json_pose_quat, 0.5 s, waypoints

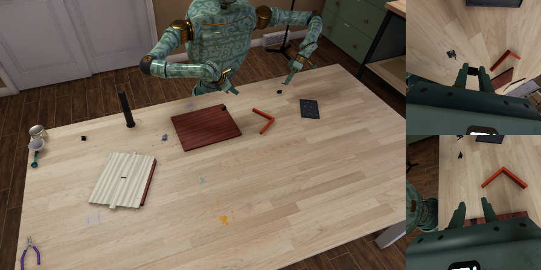R 475 -70 161, -6 67 -74, 100 5 -4, 36. L 446 266 103, 16 -48 -86, 71 -55 44, 24. Base. Camera 1460 -558 1030, -64 20 -74, 32 95 -1
{"right": {"position": [0.475, -0.070, 0.161], "rotation": [0.275, -0.646, -0.672, -0.238], "gripper": 0.036}, "left": {"position": [0.446, 0.266, 0.103], "rotation": [0.260, 0.881, 0.395, -0.026], "gripper": 0.024}, "base": [0.000, 0.000, 0.000]}

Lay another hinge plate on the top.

{"right": {"position": [0.480, -0.045, 0.154], "rotation": [0.288, -0.645, -0.645, -0.290]}, "left": {"position": [0.468, 0.110, 0.117], "rotation": [0.313, 0.743, 0.563, -0.183], "gripper": 0.000}}
